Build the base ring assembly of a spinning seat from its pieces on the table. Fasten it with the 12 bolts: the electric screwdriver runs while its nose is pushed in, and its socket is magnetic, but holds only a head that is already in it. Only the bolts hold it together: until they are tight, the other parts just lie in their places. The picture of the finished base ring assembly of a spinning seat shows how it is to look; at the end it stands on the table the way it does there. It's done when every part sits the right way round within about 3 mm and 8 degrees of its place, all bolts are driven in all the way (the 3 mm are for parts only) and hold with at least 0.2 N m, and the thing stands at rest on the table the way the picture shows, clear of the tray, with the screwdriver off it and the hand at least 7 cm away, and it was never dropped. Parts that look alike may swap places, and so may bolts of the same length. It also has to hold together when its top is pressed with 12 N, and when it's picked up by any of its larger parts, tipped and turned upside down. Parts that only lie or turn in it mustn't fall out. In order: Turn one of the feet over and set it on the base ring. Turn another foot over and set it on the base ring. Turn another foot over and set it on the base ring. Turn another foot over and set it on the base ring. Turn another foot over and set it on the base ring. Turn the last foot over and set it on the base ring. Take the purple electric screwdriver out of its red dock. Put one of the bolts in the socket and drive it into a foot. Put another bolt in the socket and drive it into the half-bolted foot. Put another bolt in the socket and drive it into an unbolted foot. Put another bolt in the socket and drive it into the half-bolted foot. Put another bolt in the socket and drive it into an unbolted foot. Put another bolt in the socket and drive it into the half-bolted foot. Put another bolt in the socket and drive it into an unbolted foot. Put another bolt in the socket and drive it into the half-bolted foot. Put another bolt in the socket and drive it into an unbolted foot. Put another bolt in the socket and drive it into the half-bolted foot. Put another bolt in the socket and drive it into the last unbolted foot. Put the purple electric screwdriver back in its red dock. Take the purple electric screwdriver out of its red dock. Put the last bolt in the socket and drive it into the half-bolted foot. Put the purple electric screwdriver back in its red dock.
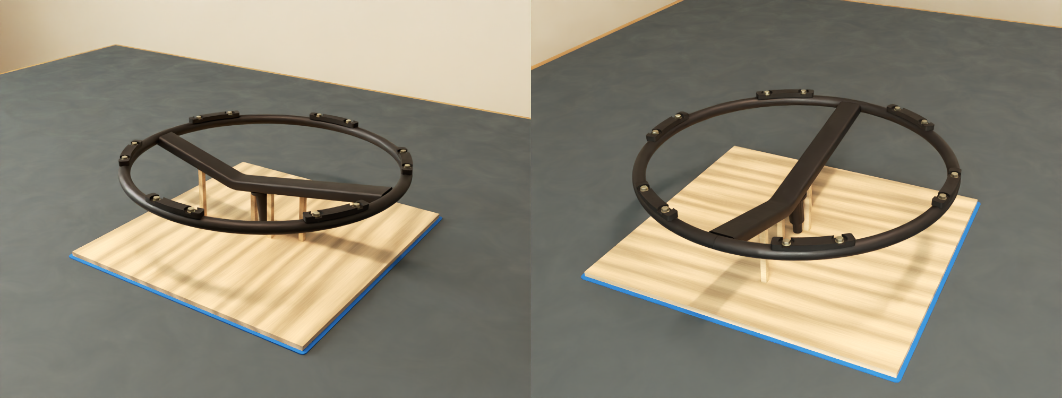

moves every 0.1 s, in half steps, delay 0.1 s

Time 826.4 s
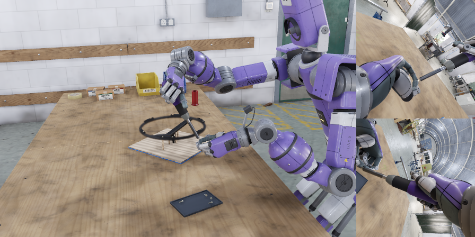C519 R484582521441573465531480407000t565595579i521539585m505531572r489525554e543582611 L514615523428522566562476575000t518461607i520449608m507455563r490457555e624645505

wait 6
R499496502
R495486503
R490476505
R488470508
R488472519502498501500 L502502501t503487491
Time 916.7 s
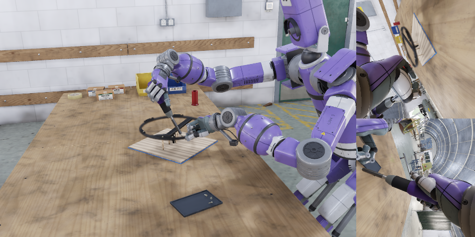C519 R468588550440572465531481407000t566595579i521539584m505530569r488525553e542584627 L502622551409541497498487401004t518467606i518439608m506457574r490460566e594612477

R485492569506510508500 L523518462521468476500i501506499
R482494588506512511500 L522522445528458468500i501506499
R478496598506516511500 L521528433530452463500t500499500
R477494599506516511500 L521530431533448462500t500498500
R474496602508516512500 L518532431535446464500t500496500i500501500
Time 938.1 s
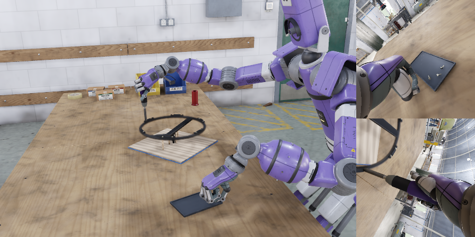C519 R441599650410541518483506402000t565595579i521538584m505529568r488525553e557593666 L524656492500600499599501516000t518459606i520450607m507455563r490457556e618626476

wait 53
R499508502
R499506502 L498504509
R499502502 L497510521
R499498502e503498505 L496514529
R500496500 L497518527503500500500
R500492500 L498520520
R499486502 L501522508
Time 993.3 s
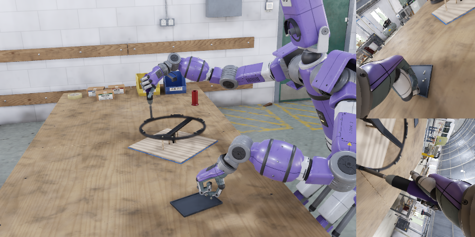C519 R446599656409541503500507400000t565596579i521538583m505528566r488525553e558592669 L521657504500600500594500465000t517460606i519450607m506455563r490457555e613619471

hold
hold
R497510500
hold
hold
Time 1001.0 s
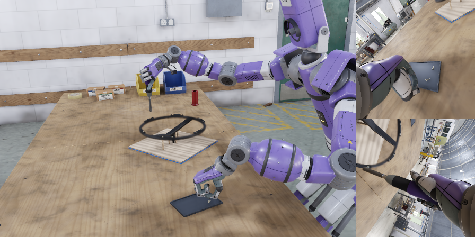C519 R446589656408540503500507400000t566596579i521537583m505528566r489526554e557588669 L519655496500600500594500465000t517460606i520450607m506455563r490457555e612617470

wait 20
L502502501
L504508511t501492495i501506495m500500502r500501503
L507514522501498498500t501500498i500497499m500501507r500501505
L509522529503496500500t500506500i498491500m500501507r500504507
L509530532502494501500t500507501i498490501m500500506r500502507
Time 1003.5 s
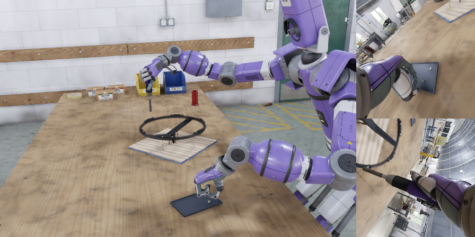C519 R446589656408540503500507400000t566596579i521537583m505528566r489526554e557588669 L520657500500600500594500466000t518461605i520446607m506456569r490459560e613619471

L506530524i498493501m500500506r500501506
L502524513m500501504
L499512502m500500502
L500506500
hold
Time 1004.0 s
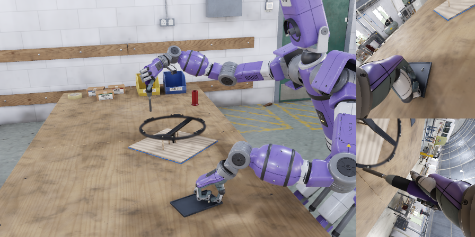C519 R446589656408540503500507400000t566596579i521537583m505528566r489526554e557588669 L520662503500600501595500468003t517466607i518439608m506456574r490460566e613621473

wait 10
L501500498
L500502497
hold
L500504500
hold
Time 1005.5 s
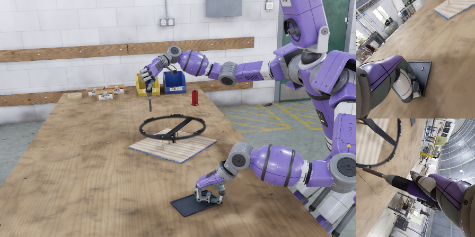C519 R446589656408540503500507400000t566596579i521537583m505528566r489526554e557588669 L520663503500600501595501468003t517466606i518439607m506456574r490460566e614621473

L502504501
L500500500
hold
hold
Li500501500
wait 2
L502500501
Li500500501
L502502501
hold
L501504498t500496500i500504500
Lt500495500i500505500
L501502498
Li500505500
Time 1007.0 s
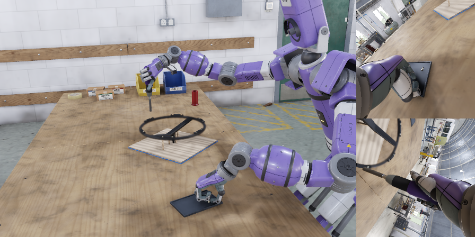C519 R446589656408540503500507400000t566596579i521537583m505528566r489526554e557588669 L520663503499600501595501468000t517463607i519444608m506456574r490460566e614621473

Lt500499500i500505500
Lt500499500
Lt500496500i500502500
Lt500499499i500501499r500500499
Lt501497497i501503497m500500498r500500497
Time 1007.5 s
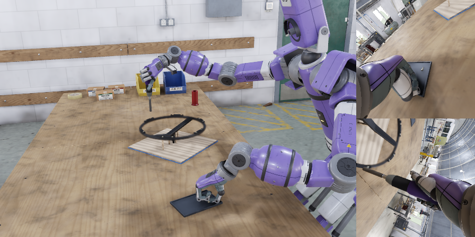C519 R446589656408540503500507400000t566596579i521537583m505528566r489526554e557588669 L520663503500600501595501468000t517461607i519448608m507456574r490460566e614621473

L500502500t501495496i501506496m500500497
L500496500t501491495i502509495m500500497r500500497
L502490501t501489494i502511493m500500497r500500497
L500486500m500500497
L500484500m500500497r500500497
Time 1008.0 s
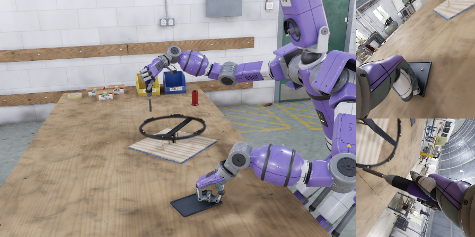C519 R446589656408540503500507400000t566596579i521537583m505528566r489526554e557588669 L521662503500600501595500468000t518460606i519448608m507456570r490460562e614621473

L500484500i502511492m500500497r500499497
L500488500m500500497
L500494500m500500497r500499498
L500498500m500500497r500499498
Lm500499498
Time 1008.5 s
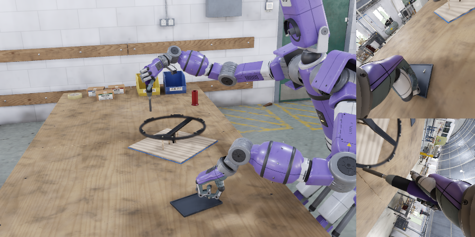C519 R446589656408540503500507400000t566596579i521537583m505528566r489526554e557588669 L520659503500600500595500468000t518460606i519448608m507456565r490459558e613620472

Lm500499498r500499499
Lr500499499
Lr500499499
hold
hold
hold
hold
hold
Li503512492
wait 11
R502498491 L502490501
R503496481500498497500 L500478503
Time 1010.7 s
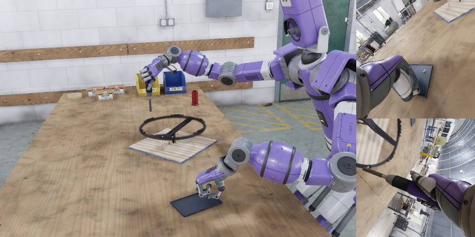C519 R446589655408540503500507400000t566596579i521537583m505528566r489526554e557588669 L520658504500600501595500468000t518460606i519448608m507455563r490457556e613620472

R507496458498496493500 L497464513499512510500
R513494434496494489500 L493454529497528524500
R520494414495492488500 L490454545495542536500
R524490404495490488500 L488464553496550541500
R522492399493490486500 L487470558496552547500
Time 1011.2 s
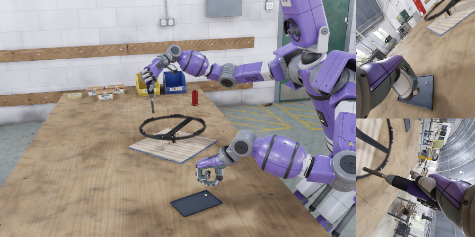C519 R450588638412547497506504400000t566596579i521537583m505528566r489526554e556590667 L518648512478598500581518444000t518460606i519448608m507455563r490457556e614619470

R522492397493490486500 L485472556496554547500i503512491
R522492399493490486500 L482470554496554547500
R522492402496490486500 L479470551496554547500e488512514
R518492398495490485500 L478472552495554549500
R515492396493490486500e478488459 L478474555495554549500t502489494
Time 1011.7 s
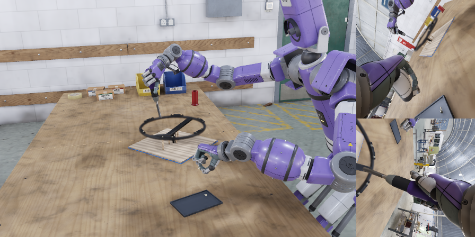C519 R456587612418557487514498401000t566596579i521537583m505528566r489526554e552591659 L512640527444581516533540414000t518460606i519448608m507455563r490457556e613621473

R512492396493490486500 L478472555495554549500
R512490399495490488500 L478472552496554547500
R518492398493490486500 L478472550496554547500
R525494396493490486500 L479474548496554547500
R525496396496490486500 L479474548495552549500
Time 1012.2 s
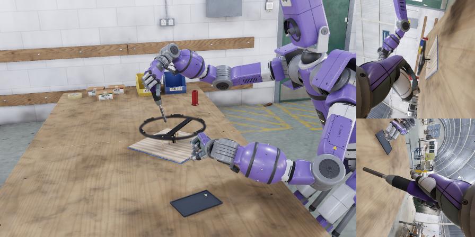C519 R460585584427564477522490403000t566596579i521536583m505528566r489526554e546588646 L505632541429554545472538412000t518460606i519448608m507455563r490457556e601626484

R518494398496490486500i500499493 L479476545494550546500
R516490397493490486500 L481480539497542537500
R520488398493490486500 L486486531496532526500
R521488407495490488500 L493492517497516516500
R519496421496492489500 L498496506498506506500
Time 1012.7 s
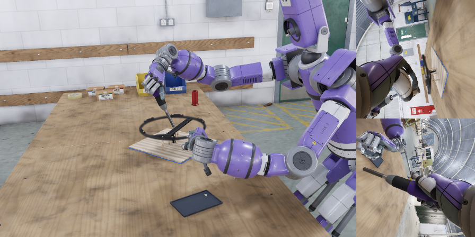C519 R465584558437571468529483406000t566595579i521536583m505528566r489526554e542584629 L501627551434536566437522425000t518460606i519448608m507455563r490457556e587622494

R522510442497494492500 Lt501490495
R523526467
R523532486e505530515
R520530496
R511518499
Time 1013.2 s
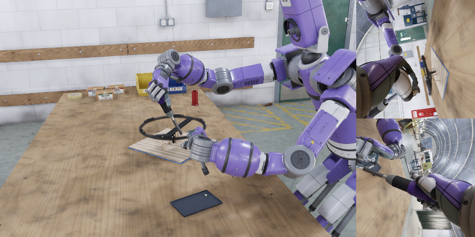C519 R470590549440572466530481407000t565595579i521536583m505528566r489526554e543588627 L501627551435536566436521426000t518460606i519448608m507455563r490457556e587622494

R506506500 L500498500
hold
hold
hold
hold
hold
hold
Li503512490
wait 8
L500498500
L497490500
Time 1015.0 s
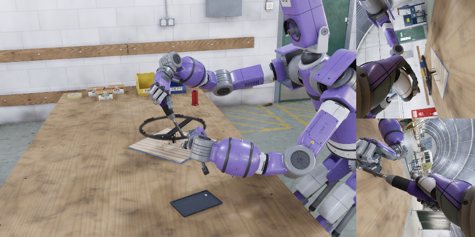C519 R471591549440572465531481407000t565595579i521536583m505528566r489526554e543589627 L501627551434536566437521426000t518460606i519448608m507455563r490457556e587622494

L496484502502500501500
L493484502
L494488500
L496488499
L497490500i503513490
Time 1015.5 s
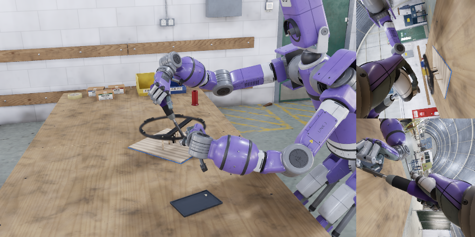C519 R471591549440572465531481407000t565595579i521536583m505528566r489526554e543589627 L500623551434536567436521426000t518460606i519448608m507455563r490457556e585621494

hold
hold
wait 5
L499500502
L497500503497498500500t501490496
L497500503494490500500
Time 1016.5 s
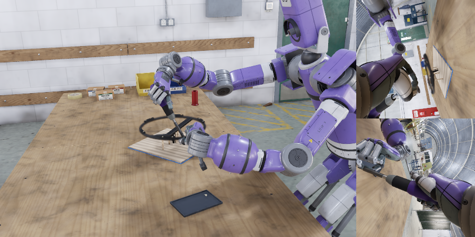C519 R471591549440572465531481407000t565595579i521536583m505528566r489526553e543589627 L499623552434536566437521425000t518460606i519448608m507455563r490457556e585620494

L499498502490480502500
L502498501487476502500i503513489
L503498503486474504500e529506473
Ri500499492 L503498503486472504500
L503498503486472504500
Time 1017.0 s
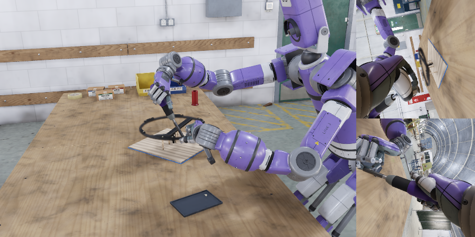C519 R471591549440572465531481407000t565595579i521536582m505528566r489526553e543589627 L499623551421540546454511412000t518460606i519448608m507455563r490457556e591622489

L500500503489478504500
L500500503492484503500
L500500500496492502500
hold
hold
